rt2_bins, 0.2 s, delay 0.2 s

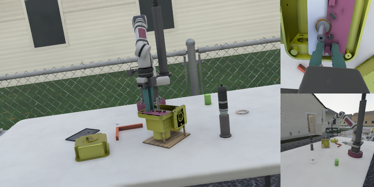R 476 -15 906, -1 -1 -100, 73 -69 0, 15. Camera 1689 -28 1258, -97 -2 -23, 2 99 -14

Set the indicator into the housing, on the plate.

0 127 129 134 128 128 130 206
